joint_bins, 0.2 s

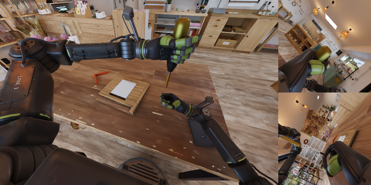R joints 26 31 -38 98 134 -48 12, 400 7 175, -54 82 20, 83 55 0, 0, tips 18 40 106, 19 52 107, 7 45 63, -10 43 56, -22 41 51. L joints 107 42 -98 107 29 37 162, 356 -40 445, -73 -68 8, -68 71 -16, 0, tips 36 -64 102, 20 -35 72, 6 -34 72, -9 -29 68, -21 -28 67. Torso joints 334. Base. Head 17 47. Camera 98 23 543, 65 20 -73, 29 -96 0

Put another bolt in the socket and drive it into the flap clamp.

139 121 125 111 133 103 127 0 128 128 128 128 128 128 128 128 128 128 128 128 128 128 128 123 120 123 113 120 158 131 1 128 128 128 128 128 128 128 128 128 128 128 128 128 128 128 128 128 128 128 128 128
